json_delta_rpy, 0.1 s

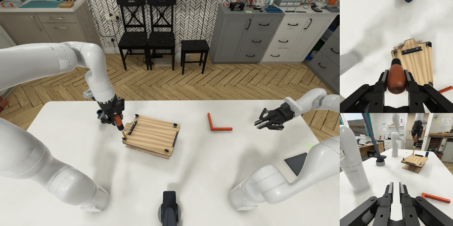R 345 -446 968, -31 92 -23, 95 32 0, 13. L 338 234 1029, 0 -3 -100, 86 -51 2, 34. Camera -84 -1 1581, 63 -1 -77, -1 -100 0

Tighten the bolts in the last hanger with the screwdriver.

{"left": {"grip": 0.00}}
